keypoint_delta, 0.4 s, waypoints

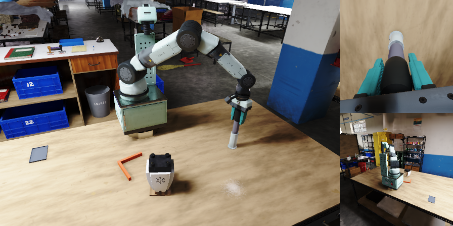R 354 618 971, 0 100 0, -61 0 80, 43. Camera 797, 1 52 86, 100 -1 0

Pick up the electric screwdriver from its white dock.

R500496500474500534526500466
